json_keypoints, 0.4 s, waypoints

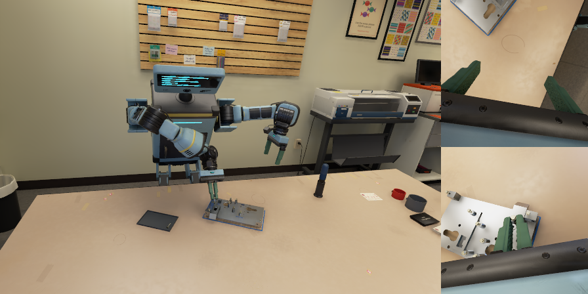R 526 78 86, 74 -1 -68, -1 -100 -1, 8. L 451 377 233, 1 -17 -99, -100 -1 -1, 110. Base. Camera 1464 -206 731, -88 28 -38, 27 96 7
{"right": {"points": [437.4, 78.8, 167.1, 526.1, 92.3, 86.2, 525.7, 64.0, 85.9]}, "left": {"points": [449.6, 397.3, 351.5, 385.8, 376.4, 232.7, 515.6, 377.8, 233.7]}, "base": [0.0, 0.0, 0.000]}

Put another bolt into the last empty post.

{"right": {"points": [432.8, 88.9, 151.2, 524.0, 101.6, 73.2, 523.9, 76.1, 73.1]}, "left": {"points": [449.1, 397.9, 350.1, 385.2, 376.9, 231.4, 515.1, 377.6, 232.4]}, "base": [0.0, -0.3, 0.000]}
